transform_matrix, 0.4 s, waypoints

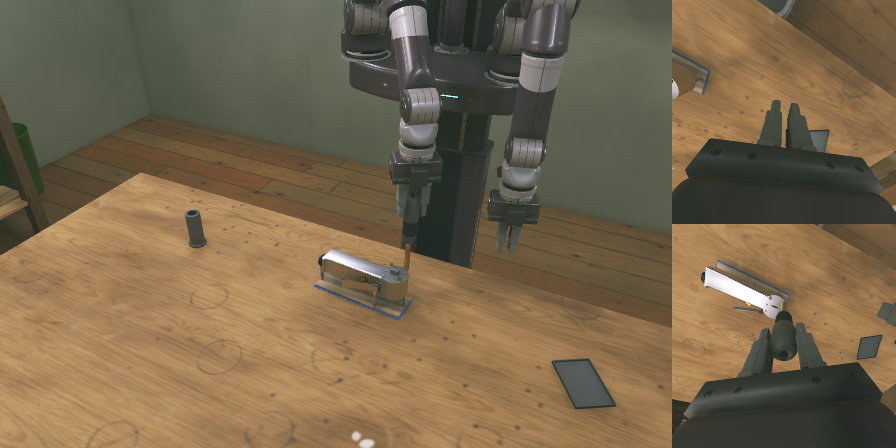R 436 103 258, -1 -1 -100, -54 84 0, 34. L 352 290 173, 0 0 -100, -32 95 0, 13. Base. Camera 1332 421 861, -72 -40 -56, -48 88 -1
right matrix: -0.841 -0.541 -0.005 0.436 -0.540 0.841 -0.007 0.103 0.008 -0.003 -1.000 0.258; gripper: 0.034
left matrix: -0.946 -0.323 0.002 0.352 -0.323 0.946 0.003 0.290 -0.003 0.002 -1.000 0.173; gripper: 0.013
base: 0.000 0.000 0.000

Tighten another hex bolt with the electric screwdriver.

right matrix: -0.841 -0.540 0.005 0.437 -0.540 0.841 -0.004 0.104 -0.002 -0.006 -1.000 0.263; gripper: 0.000
left matrix: -0.946 -0.323 0.001 0.352 -0.323 0.946 0.004 0.290 -0.002 0.003 -1.000 0.172
